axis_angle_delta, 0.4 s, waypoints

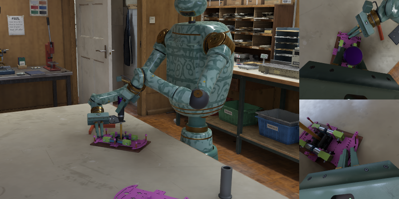R 557 -65 31, 20 72 -67, 96 -27 0, 10. L 486 26 177, 35 -42 -83, -77 -64 0, 31. Base. Camera 1201 1593 626, -48 -85 -23, -87 49 1

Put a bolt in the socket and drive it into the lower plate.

right position: 0.0 0.0 -0.2; rotation: -0.73 0.67 0.13 0.2; gripper: 1.0
left position: 0.1 0.2 -0.2; rotation: -0.81 0.59 -0.07 0.4; gripper: 2.2
base: 0.0 0.0 0.0
